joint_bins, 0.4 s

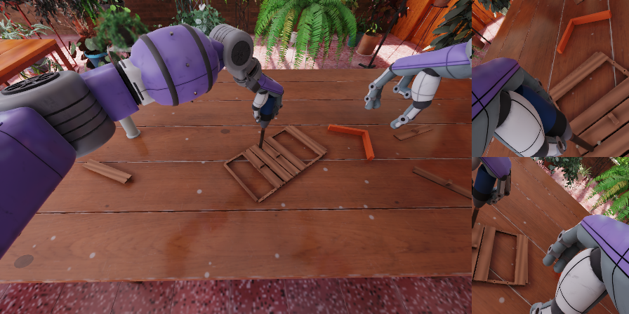R joints 78 71 -23 120 74 -86 26, 485 -300 253, 0 0 -100, 98 21 0, 48, tips 15 15 124, 24 78 125, 6 78 125, -10 40 66. L joints 113 12 -80 69 81 -58 -5, 614 -89 144, 2 2 -100, -50 87 1, 27, tips 15 -26 124, 21 -69 125, 4 -67 124, -12 -64 122. Torso joints 363. Base. Head -1 50. Camera 183 -1 478, 64 -1 -77, -1 -100 0

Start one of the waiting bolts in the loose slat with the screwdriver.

128 128 128 128 128 128 128 126 128 128 128 128 128 128 128 128 128 128 128 128 129 128 129 127 128 127 127 33 128 128 128 128 128 128 128 128 128 128 128 128 128 128 128 128 128 128
